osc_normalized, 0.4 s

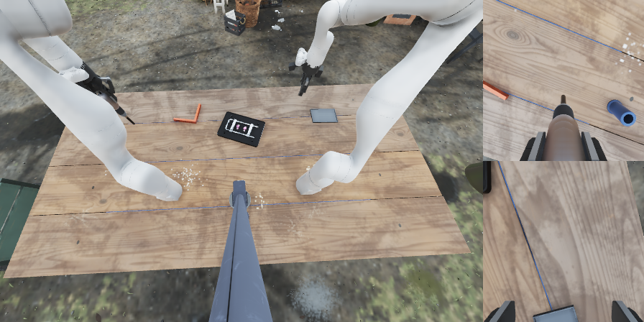R 532 -341 169, 1 1 -100, 95 -30 0, 85. L 387 516 289, 0 0 -100, -37 93 0, 34. Camera -104 -3 800, 36 -2 -93, -5 -100 0

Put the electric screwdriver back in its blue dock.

[0.000, 0.000, 0.000, 0.000, 0.000, 0.000, -1.00, -0.007, 0.564, 0.074, 0.013, 0.000, -0.003, 0.99]
